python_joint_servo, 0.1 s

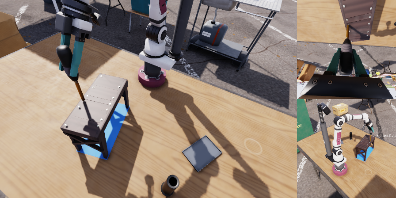R joints 9 4 100 -9 53 -23, 450 -58 337, 51 -2 -86, 4 100 0, 34. Camera 645 293 619, -59 -28 -76, -49 87 7
arm.servo_j([0.159, 0.074, 1.748, -0.162, 0.923, -0.401])
arm.gripper.move(0.034)

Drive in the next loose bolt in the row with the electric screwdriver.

arm.servo_j([0.159, 0.075, 1.763, -0.158, 0.908, -0.398])
arm.gripper.move(0.000)
